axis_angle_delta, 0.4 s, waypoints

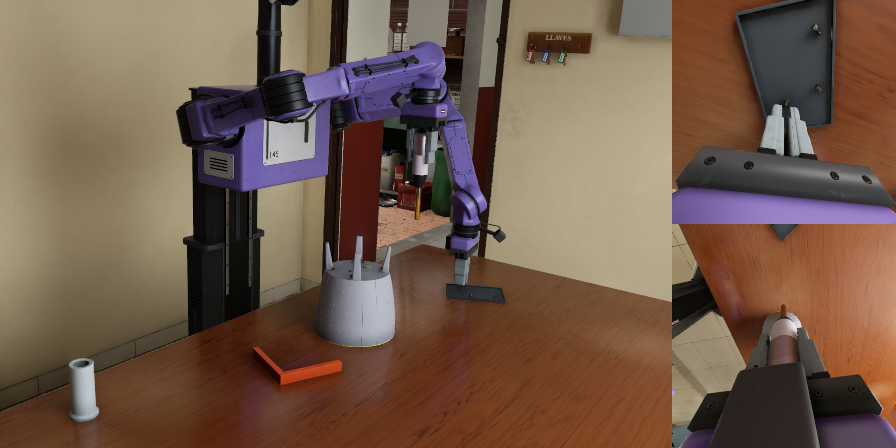R 499 36 377, 1 -1 -100, 100 2 1, 35. L 520 250 33, -2 2 -100, 19 -98 -2, 9. Base. Camera 1288 -1297 619, -59 77 -26, 79 62 4

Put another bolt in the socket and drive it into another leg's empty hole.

right position: 0.0 0.0 0.1; rotation: 0.86 -0.50 0.11 0.5; gripper: 2.6
left position: -0.2 -0.1 -0.4; rotation: -0.54 0.80 0.26 2.6; gripper: 0.9
base: 0.0 0.0 0.0
